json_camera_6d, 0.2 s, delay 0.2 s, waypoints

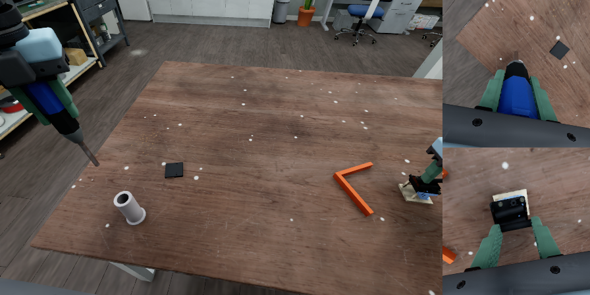R 535 73 486, 16 67 72, 98 -3 -19, 42. L -284 -60 346, 0 67 74, 88 -35 31, 33. Base. Head 8 48. Camera 1264, 0 -67 -74
{"right": {"position": [0.535, 0.073, 0.486], "rotation": [0.106, -0.740, 0.665, 0.982, -0.028, -0.188], "gripper": 0.042}, "left": {"position": [-0.284, -0.060, 0.346], "rotation": [-0.467, -0.659, 0.589, 0.884, -0.346, 0.314], "gripper": 0.033}, "base": [0.000, 0.000, 0.000], "head": [0.138, 0.839]}

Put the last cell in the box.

{"right": {"position": [0.534, 0.074, 0.492], "rotation": [0.131, -0.740, 0.660, 0.987, 0.032, -0.160], "gripper": 0.032}, "left": {"position": [-0.284, -0.060, 0.345], "rotation": [-0.473, -0.656, 0.588, 0.881, -0.350, 0.317], "gripper": 0.000}, "base": [0.000, 0.000, 0.000], "head": [0.138, 0.839]}
